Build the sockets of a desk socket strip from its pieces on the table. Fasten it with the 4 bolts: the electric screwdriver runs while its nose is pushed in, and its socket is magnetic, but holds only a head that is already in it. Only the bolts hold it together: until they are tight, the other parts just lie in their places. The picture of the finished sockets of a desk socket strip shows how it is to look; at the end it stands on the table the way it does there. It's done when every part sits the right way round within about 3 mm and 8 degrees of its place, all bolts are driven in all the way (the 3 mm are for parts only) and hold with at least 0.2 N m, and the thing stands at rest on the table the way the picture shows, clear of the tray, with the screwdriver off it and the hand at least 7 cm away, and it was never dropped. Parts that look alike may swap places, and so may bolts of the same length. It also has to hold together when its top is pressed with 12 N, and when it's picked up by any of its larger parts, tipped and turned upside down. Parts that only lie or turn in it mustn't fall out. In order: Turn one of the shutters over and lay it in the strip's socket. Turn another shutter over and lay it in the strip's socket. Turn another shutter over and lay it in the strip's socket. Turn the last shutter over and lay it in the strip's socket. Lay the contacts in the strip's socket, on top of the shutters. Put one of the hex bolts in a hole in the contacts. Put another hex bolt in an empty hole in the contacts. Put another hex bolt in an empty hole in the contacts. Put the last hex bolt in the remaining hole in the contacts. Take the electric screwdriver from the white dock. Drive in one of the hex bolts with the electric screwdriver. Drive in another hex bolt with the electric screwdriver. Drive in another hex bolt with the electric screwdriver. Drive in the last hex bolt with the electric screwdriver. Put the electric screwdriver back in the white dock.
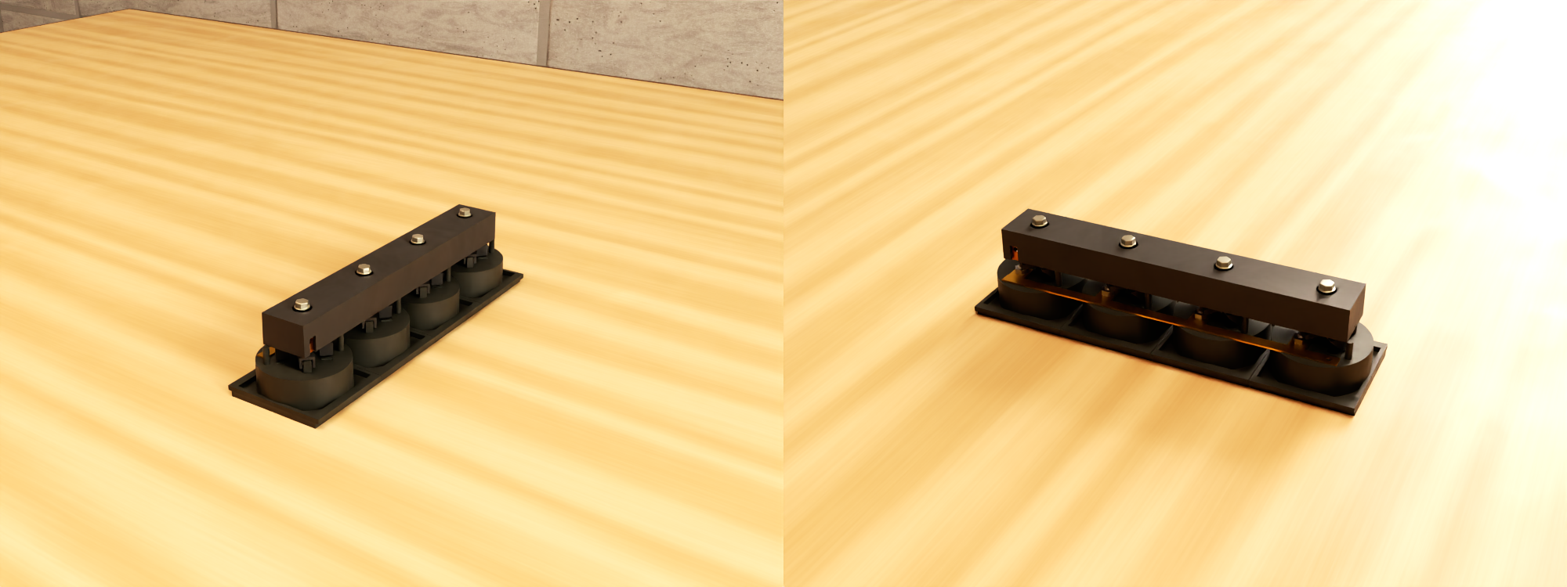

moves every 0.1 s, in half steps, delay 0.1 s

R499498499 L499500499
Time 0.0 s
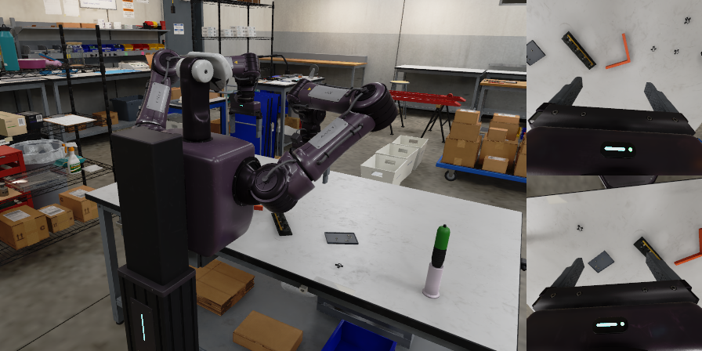C521 R540616542500600500418500557110e564543471 L487597610500600500417500556110e423531567

hold
L497498497
L497498497
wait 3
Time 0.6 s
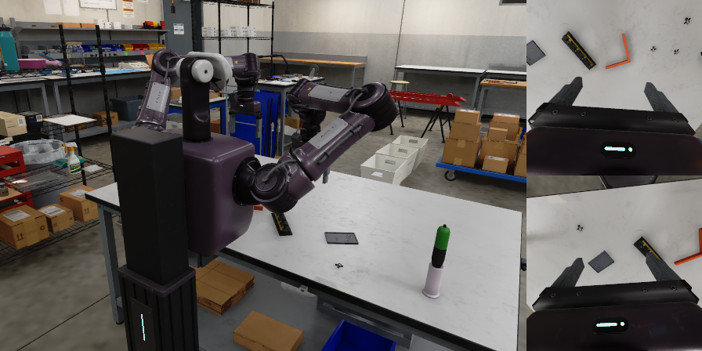C521 R540616542500600500418500557110e564543471 L487597610500600500417500556110e424531567

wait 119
R499492499 L499492499
R499478499e500480503 L499478499e507482502
R497464497e501462504 L497464497e504464504
R497454497e501452504 L497452497e504452504
R497446497e500446506 L497446497e506448503
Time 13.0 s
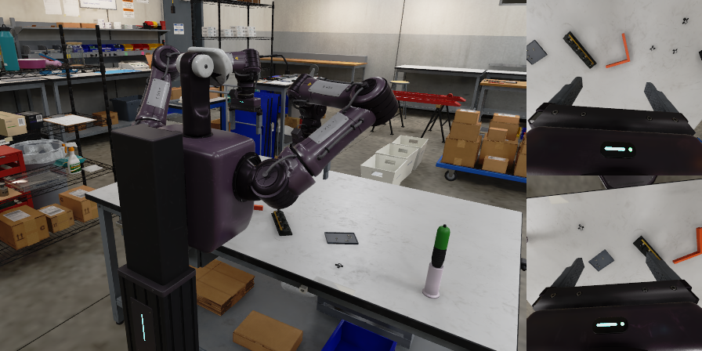C521 R540610542500600500418500557110e564536471 L487591610500600500417500556110e424524567

R499438499e500438506 L499440499e506440503
R499436499e504432507 L499436499e505432506
R499436499e508430509 L499434499e504426510
R499438499e511430509 L499438499e502426514
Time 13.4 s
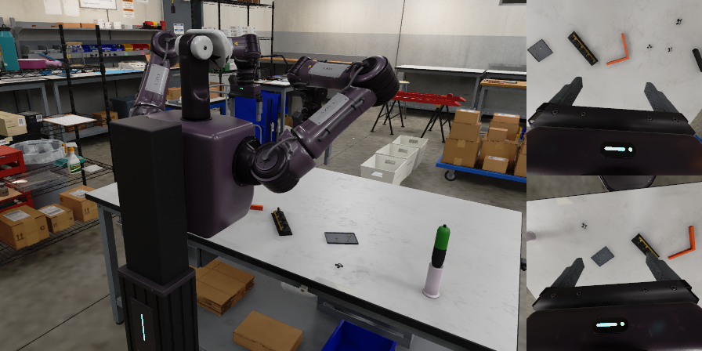C521 R540598542500600500418500557110e563527470 L487580610500600500417500556110e424516566

R499448499e515434511 L499446499e501428521
R499458499e519442512 L499458499e500436524
R499470499e519452512 L499470499e499446525
R499484499e518468511 L500484497e500462524
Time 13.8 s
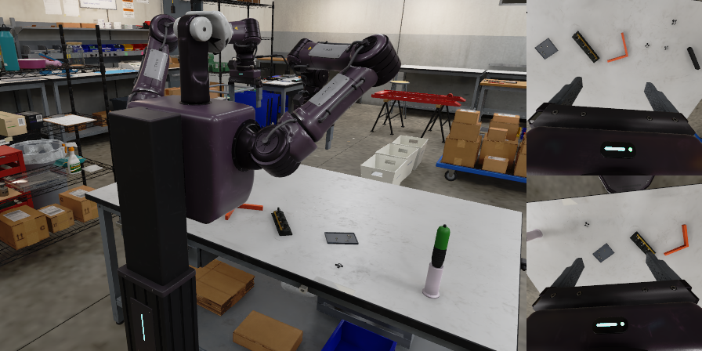C521 R540586542500600500418500557110e562516470 L487568610501600501417500556110e424505565

Le501478518
L499500499
R497500497
L497498497
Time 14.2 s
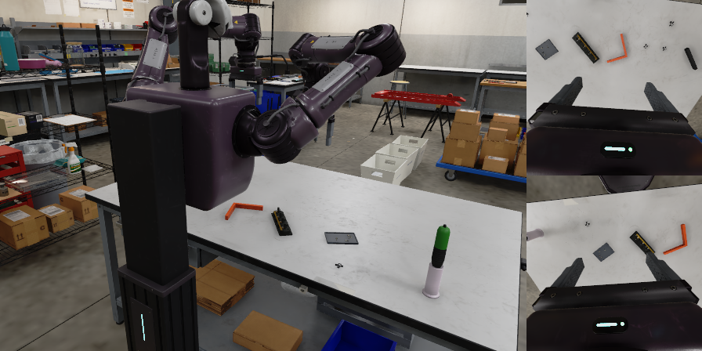C521 R540585542500600500418500557110e564511471 L487566610500600500417500556110e423500568

hold
B500498500
B500490500
B500477500
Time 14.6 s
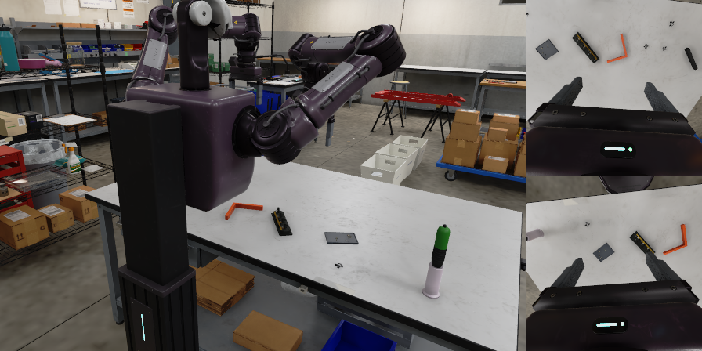C521 R540585541500600500418500557110e564512471 L487566610500600500417500556110e424500567

B500465501
B500455501
B500450500
B500450500
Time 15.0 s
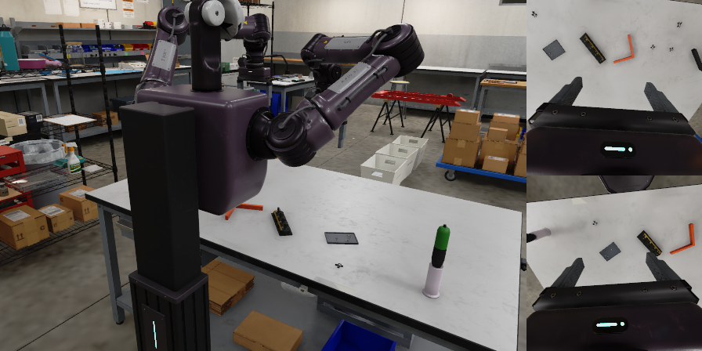C521 R554585532500600500417500556110e581512459 L501566600500600500417500556110e440500556

B500454500
B500463501
B500476501
B500490500
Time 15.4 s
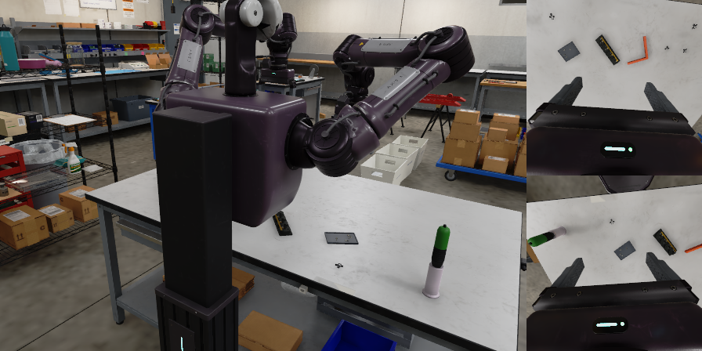C521 R569585522499600500417500556110e592512452 L516566590499600500417499556110e452500548

hold
hold
hold
hold
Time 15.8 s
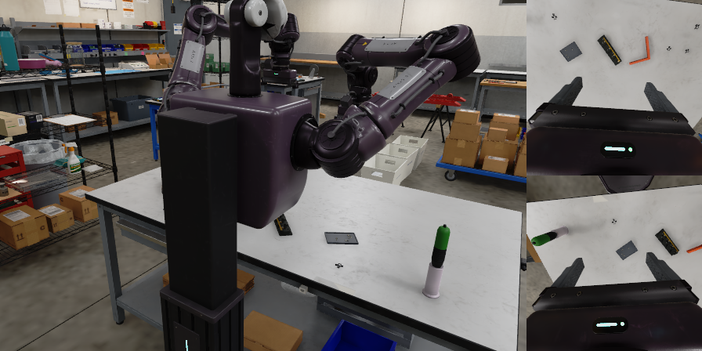C521 R570585521500600500417500556110e594511451 L516566590500600500417500556110e453500547

hold
hold
hold
hold
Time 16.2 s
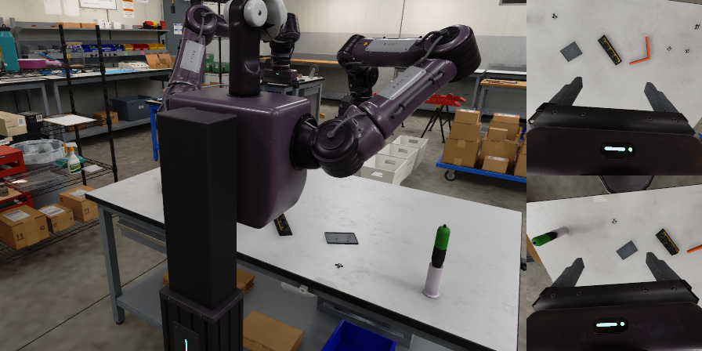C521 R571585521500600500417500556110e595512450 L518566589500600500417500556110e454500547

hold
hold
hold
hold
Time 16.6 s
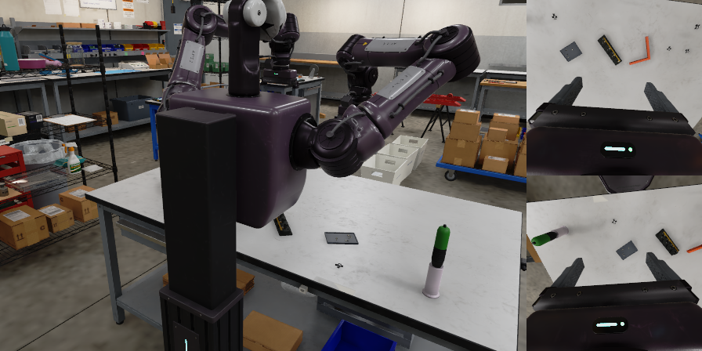C521 R570585521500600500417500556110e594512450 L517566589500600500417500556110e454500547

hold
hold
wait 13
R499500499500500500460
R497510497500500500460
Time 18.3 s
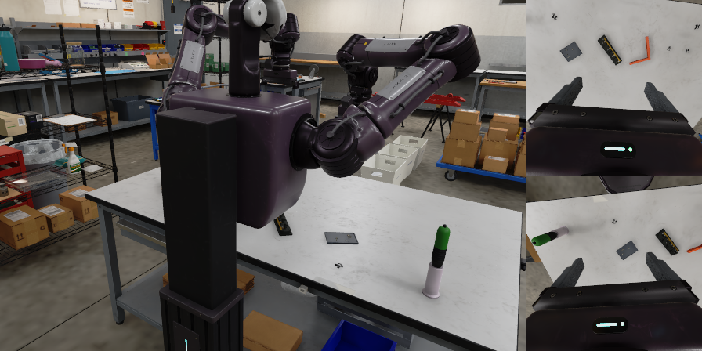C521 R570585521500600500417500556110e594512450 L517566589500600500417500556110e454500547

R496524498500498500460e500500503
R497546497e497496503
R497566497500496500460e504506507
R496582493500494500460
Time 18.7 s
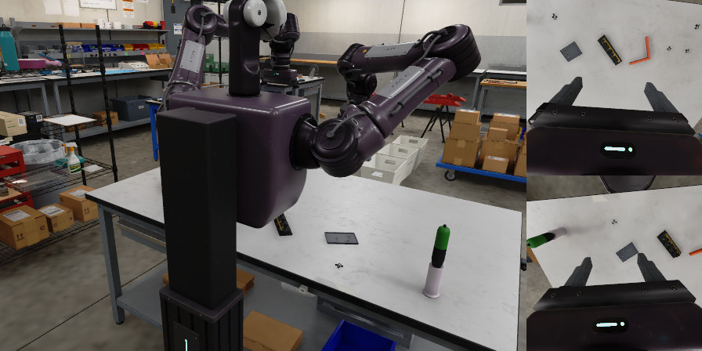C521 R570593521500600499417500555073e594511450 L517566589500600500417500556110e454500547

R493594490501494499466
R493598490503494500500e520536525
R493596493501494501500
R493594493500494500500e524558532
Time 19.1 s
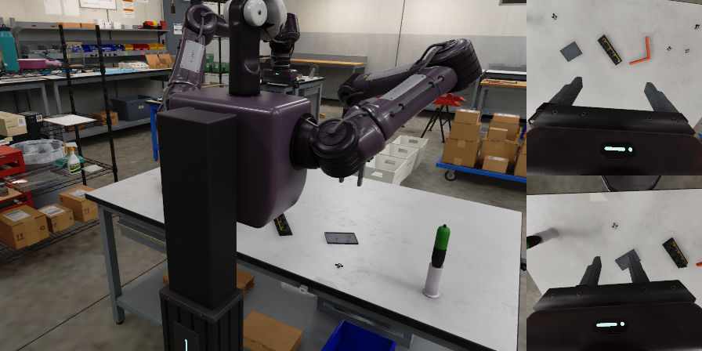C521 R569614519500600500414500551039e598518454 L517566589500600500417500556110e454500547

R493596493501494499500
R496594496501494499500e521566532
R496594498500494500500e521576532
R494596497500494500500
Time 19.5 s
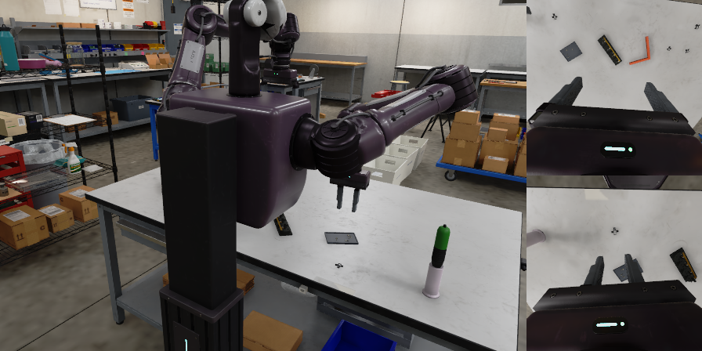C521 R568635518500600500412500547036e603531461 L517566589500600500417500556110e454500547

R492598494501494499500e513584523
R492596494503494500500e515596513
R495594491501496501500 Le507502502
R496586493500496500500
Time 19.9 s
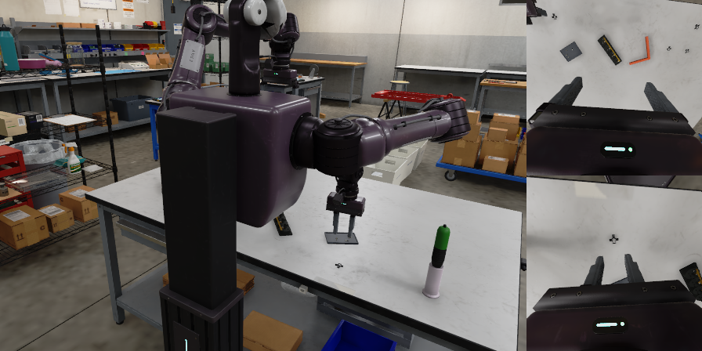C521 R567657518500600500410500543036e607550466 L517566589500600500417500556110e453500547

R496576496e498564510
R496558498 Le508502500
R497544494e497534503
R499528499
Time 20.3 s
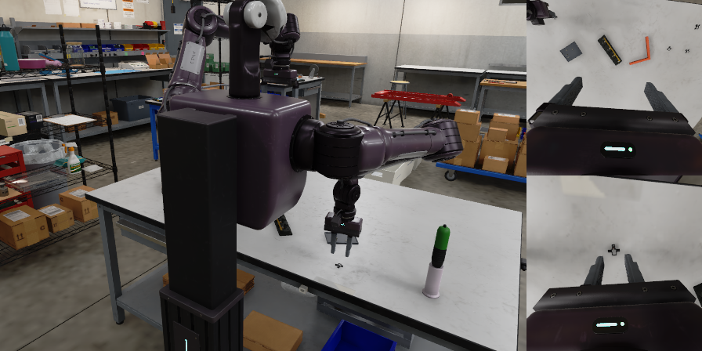C521 R567672517500600499409500542036e606562469 L517566589500600500417500556110e454501546

R497520497
hold
R500500500
hold
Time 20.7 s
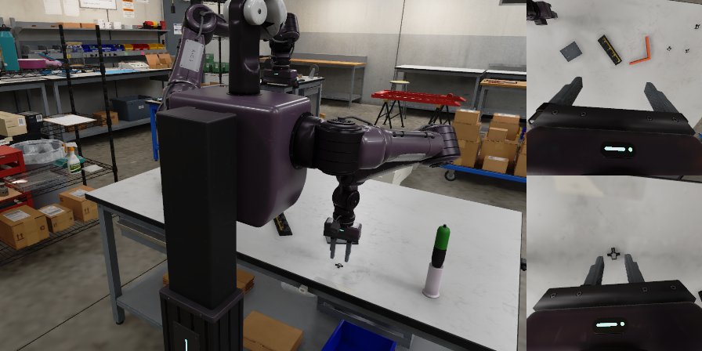C521 R566676517500600499409500542036e605566469 L517566589500600500417500556110e453500547

R499498499
hold
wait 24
R499502499
R499506499501498499500
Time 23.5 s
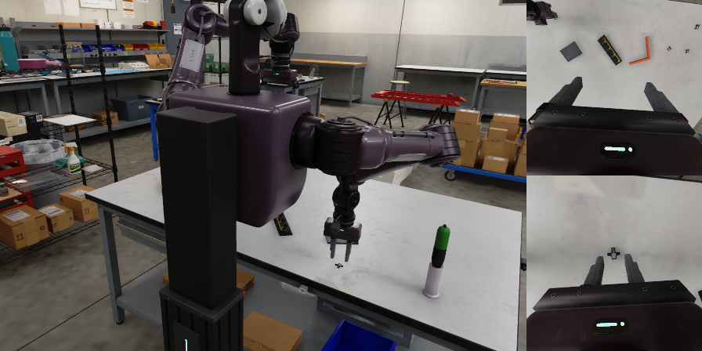C521 R566676517500600500409500542036e605566469 L517566589500600500417500556110e453500547

R499510499
R499510496
R499510496
R499510496
